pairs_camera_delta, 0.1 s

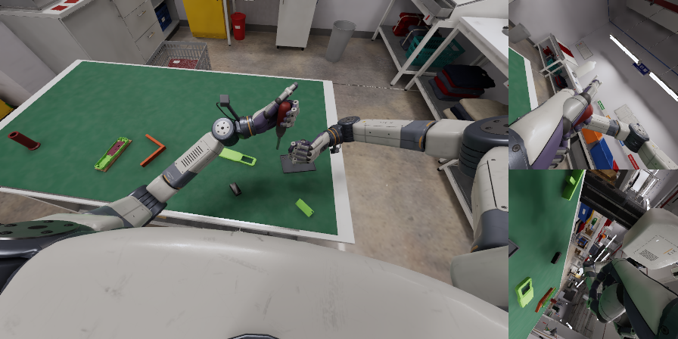R 117 -69 605, -94 -14 30, -27 85 -46, 0, tips 18 41 107, 19 52 106, 7 45 62, -10 43 56, -22 42 51. L 129 -143 451, 86 30 -42, -47 80 -39, 0, tips 65 -96 79, 21 -40 81, 5 -35 75, -11 -29 65, -28 -42 74. Base. Head 9 60. Camera 658, 0 -50 -87

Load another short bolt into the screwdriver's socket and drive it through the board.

R: position x=-13 y=+0 z=+8 thumb thumb_x=+1 thumb_y=+10 thumb_z=-7 index index_x=+1 index_y=-7 index_z=-4 ring ring_x=+0 ring_y=-1 ring_z=+0 little little_x=+1 little_y=+0 little_z=+1 | L: position x=+0 y=+0 z=+0 rotation rx=+0.1 ry=-0.2 rz=+0.1 thumb thumb_x=+0 thumb_y=+0 thumb_z=+1 index index_x=+1 index_y=+0 index_z=-4 middle middle_x=+1 middle_y=-1 middle_z=-4 ring ring_x=+0 ring_y=-1 ring_z=-3 little little_x=+0 little_y=+0 little_z=-2 | base forward=+0 left=+0 turn_left=+0.0 | head pan=-0.1 tilt=+0.0
